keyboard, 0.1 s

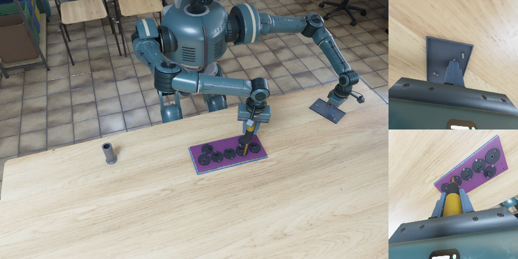R 218 844 702, 1 100 1, -99 1 12, 30. L 670 1013 958, 1 100 0, -75 0 -67, 0. Base. Camera 1031, 1 77 64, 100 -1 0

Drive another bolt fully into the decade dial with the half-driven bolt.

R> r3 x30
